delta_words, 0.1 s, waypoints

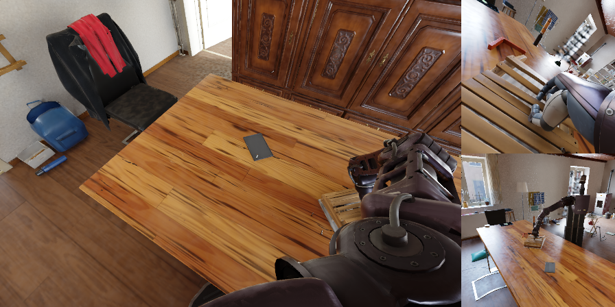R 477 684 238, 17 98 -12, 23 -16 -96, 4, tips 15 27 90, 15 49 92, 5 38 53, -8 36 47, -18 35 43. Base. Head -24 53. Camera 753, 0 80 60, 100 0 0

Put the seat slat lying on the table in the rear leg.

R right 1 cw 1 close 4t501507497i501493497m500500500r500500500l500500500 B500501500 E501500
